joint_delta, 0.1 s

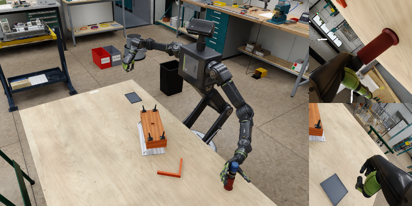R joints 62 74 -42 119 80 -77 22, 442 -302 253, 0 0 -100, 94 33 0, 2, tips 18 35 107, 18 59 108, 6 43 74, -10 40 66, -21 39 60. L joints -10 53 30 65 -68 17 25, 428 787 121, 49 87 -11, -86 50 13, 96, tips 15 13 123, 21 -101 126, 4 -107 125, -13 -107 122, -27 -102 103. Torso joints 376. Base. Camera 1196 1208 1103, -45 -69 -56, -84 54 2

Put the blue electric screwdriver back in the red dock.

R500501500500500500500499t500500500i500500500m500500500r500500500l500500500 L431502510560496460544500t500500500i500496499m500500500r500501500l500498499 B500500500
